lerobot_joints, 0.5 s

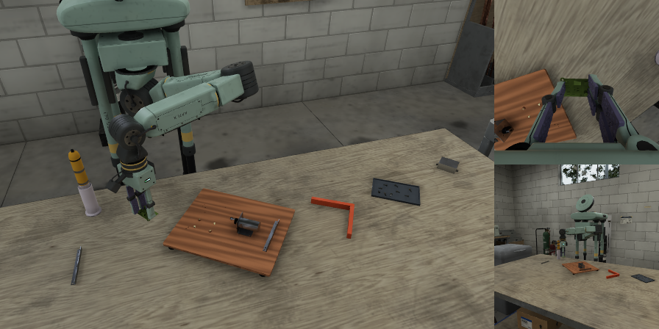R joints -60 106 84 129 74 84 -15, 592 -41 97, 0 -1 -100, -81 -59 0, 39. Torso joints 607. Base. Camera 1391 34 779, -78 22 -58, 28 96 -1
{"j1.pos": -60.2, "j2.pos": 105.8, "j3.pos": 84.2, "j4.pos": 128.5, "j5.pos": 74.0, "j6.pos": 84.2, "j7.pos": -14.6, "grip.pos": 32, "t1.pos": 607.2, "forward.pos": 0.0, "left.pos": 0.0, "turn_left.pos": 0.0}

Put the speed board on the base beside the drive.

{"j1.pos": -73.2, "j2.pos": 104.6, "j3.pos": 86.1, "j4.pos": 122.4, "j5.pos": 75.6, "j6.pos": 85.4, "j7.pos": -9.1, "grip.pos": 31, "t1.pos": 607.2, "forward.pos": 0.0, "left.pos": 0.0, "turn_left.pos": 0.0}
